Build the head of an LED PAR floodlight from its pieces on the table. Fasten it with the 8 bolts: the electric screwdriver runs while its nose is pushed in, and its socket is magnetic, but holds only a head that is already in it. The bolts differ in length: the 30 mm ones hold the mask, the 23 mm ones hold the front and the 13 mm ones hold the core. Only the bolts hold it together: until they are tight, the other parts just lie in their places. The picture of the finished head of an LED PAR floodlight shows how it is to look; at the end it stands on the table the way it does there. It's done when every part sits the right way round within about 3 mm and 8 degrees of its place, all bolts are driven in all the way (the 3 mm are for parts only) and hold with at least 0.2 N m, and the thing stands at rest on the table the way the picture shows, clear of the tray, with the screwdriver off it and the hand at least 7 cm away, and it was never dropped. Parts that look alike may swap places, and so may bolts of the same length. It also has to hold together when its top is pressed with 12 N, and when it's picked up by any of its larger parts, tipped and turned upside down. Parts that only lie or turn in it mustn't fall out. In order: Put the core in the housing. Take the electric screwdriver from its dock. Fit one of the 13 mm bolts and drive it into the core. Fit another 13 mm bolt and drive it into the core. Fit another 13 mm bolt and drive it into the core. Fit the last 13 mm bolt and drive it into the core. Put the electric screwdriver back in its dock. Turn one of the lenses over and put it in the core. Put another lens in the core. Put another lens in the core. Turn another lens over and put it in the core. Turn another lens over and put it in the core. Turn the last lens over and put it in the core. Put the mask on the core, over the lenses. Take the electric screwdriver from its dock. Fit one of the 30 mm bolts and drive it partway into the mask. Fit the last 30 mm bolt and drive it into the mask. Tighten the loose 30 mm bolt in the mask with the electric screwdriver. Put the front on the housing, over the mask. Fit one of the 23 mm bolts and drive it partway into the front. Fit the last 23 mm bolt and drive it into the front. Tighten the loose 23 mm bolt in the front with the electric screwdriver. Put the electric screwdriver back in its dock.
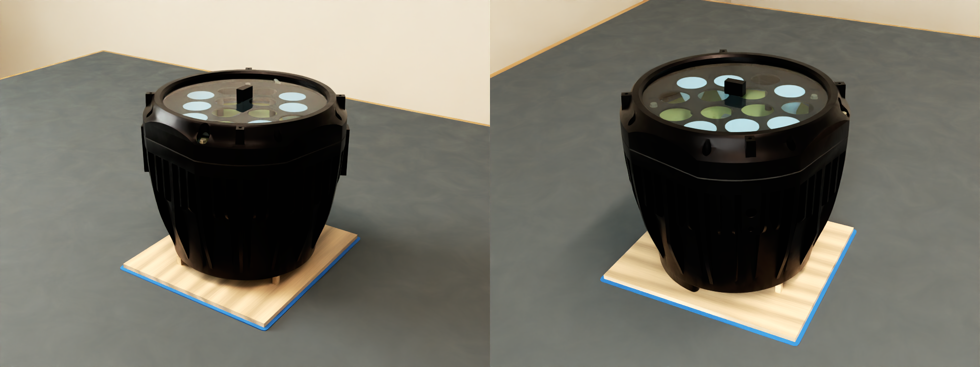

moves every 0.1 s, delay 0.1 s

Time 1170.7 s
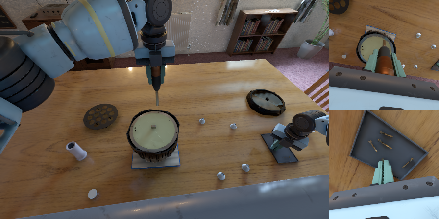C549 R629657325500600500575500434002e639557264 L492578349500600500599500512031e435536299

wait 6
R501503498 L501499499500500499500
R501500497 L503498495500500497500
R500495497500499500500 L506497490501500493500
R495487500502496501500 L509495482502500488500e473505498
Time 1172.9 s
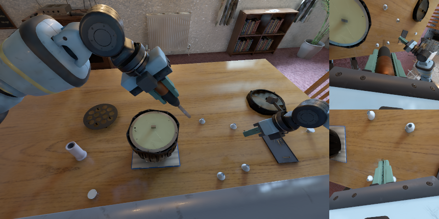C549 R580626327460589522585527545002e643551254 L504570322557582507581443511031e405551292

R451473500513468508500
R451473500513468507500
R450475498512468507500
R450474498513468507500e487501528 L500499500501500499500
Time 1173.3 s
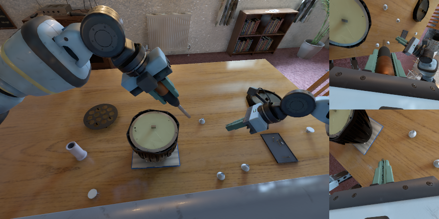C549 R558615327442580514550522584002e641551262 L504571322557582507581443511031e405551293

R452475497513468507500
R456476496512471506500
R460480495510475506500
R467483497508481505500
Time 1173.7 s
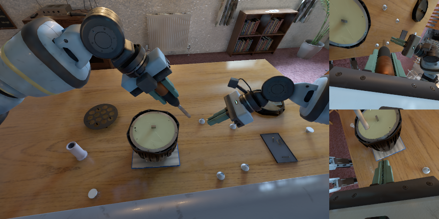C549 R538604326431572499506507600002e634553275 L504571322557582508581442510031e405552292

R474488498505486503500e486499520
R482492499503492501500
R490496500
R496498500
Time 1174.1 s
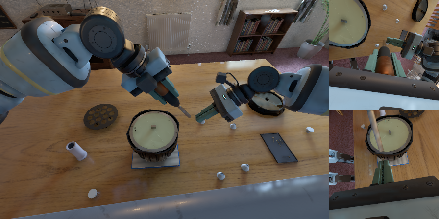C549 R527599325429570491487500599002e628553284 L504571322557582508581442510031e405552292

R499499500500500501500
hold
hold
hold
hold
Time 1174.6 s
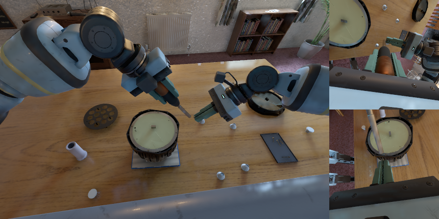C549 R527599325429570491487500599002e628553284 L504571322557582508581442510031e405552292

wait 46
R498501500
R494502500
R491502500
R493501500
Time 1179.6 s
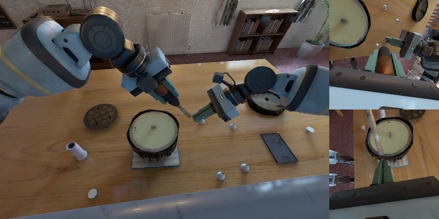C549 R525600325429570491487500599002e627554285 L504571322557582508581442510031e405552292

R496498500
R497496499
R497496499
R498498499
